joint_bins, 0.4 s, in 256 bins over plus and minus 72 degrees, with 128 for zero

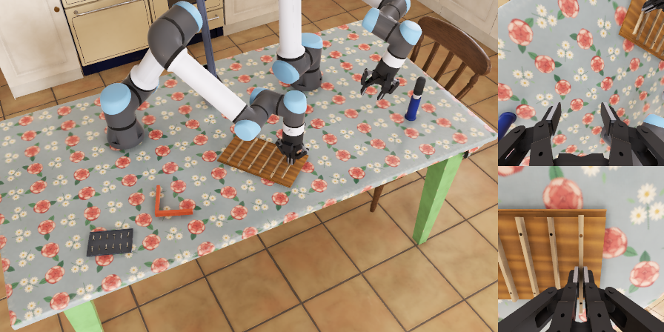R joints 38 35 87 122 90 90, 510 100 817, 0 0 -100, 79 62 0, 5. L joints -29 -5 112 92 82 -63, 472 457 976, -15 -25 -96, -52 -80 29, 60. Camera 1603 -565 2151, -62 28 -73, 42 91 -1

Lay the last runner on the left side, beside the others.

128 129 129 130 128 128 0 114 127 127 137 138 99 179
